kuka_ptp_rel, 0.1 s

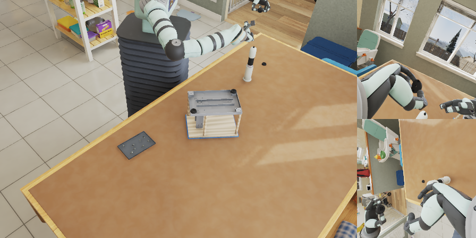R joints 51 66 -45 103 131 -46 113, 516 -120 1081, 0 99 10, 48 9 -87, 26, tips 14 13 90, 13 65 91, 5 36 62. L joints 52 37 -33 105 67 -49 98, 550 -8 1116, 0 -94 -34, -100 0 1, 13, tips 14 -21 91, 14 -57 91, 5 -37 57. Torso joints 277. Base. Camera 521 -1576 1892, -17 67 -72, 97 25 1

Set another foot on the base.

R: PTP_REL {A1 -0.07, A2 -4.26, A3 0.83, A4 -2.22, A5 0.55, A6 1.05, A7 -2.24}
R: GRIP(25.1)
L: GRIP(11.0)
